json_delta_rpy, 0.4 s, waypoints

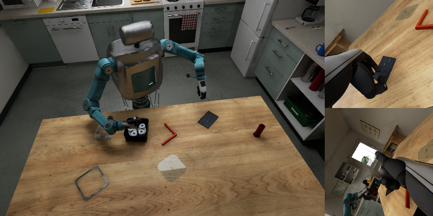R 454 -187 989, -23 92 30, 96 27 -9, 0, tips 66 95 79, 21 30 69, 5 31 60. L 478 289 900, 0 0 -100, -96 26 0, 6, tips 18 -32 107, 18 -62 108, 7 -44 74. Base. Camera 1187 -458 1902, -58 34 -75, 53 85 -3

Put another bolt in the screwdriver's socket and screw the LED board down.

{"right": {"position": {"x": -0.2, "y": 1.0, "z": -2.3}, "rotation": {"roll": -0.2, "pitch": 0.1, "yaw": 0.0}, "thumb": {"thumb_x": -1.6, "thumb_y": 0.5, "thumb_z": 0.5}, "index": {"index_x": 0.0, "index_y": 1.2, "index_z": -3.9}, "middle": {"middle_x": 0.2, "middle_y": 3.1, "middle_z": -2.2}}, "left": {"position": {"x": -0.1, "y": 0.0, "z": 0.0}, "thumb": {"thumb_x": 0.1, "thumb_y": -0.1, "thumb_z": 0.3}, "index": {"index_x": 0.0, "index_y": 0.1, "index_z": -0.1}, "middle": {"middle_x": 0.0, "middle_y": -0.1, "middle_z": 0.1}}, "base": {"forward": 0.0, "left": 0.2, "turn_left": 0.0}}
